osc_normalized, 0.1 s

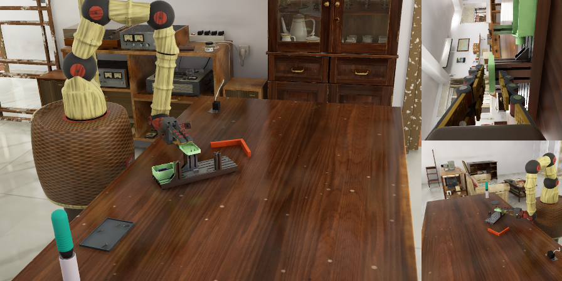R 478 -90 94, 67 -74 0, 0 0 -100, 24. Base. Camera 1088 -1634 809, -29 87 -39, 95 30 -4

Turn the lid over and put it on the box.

[0.000, 0.000, 0.000, 0.000, 0.000, 0.000, 1.00, 0.000, 0.000, 0.000]
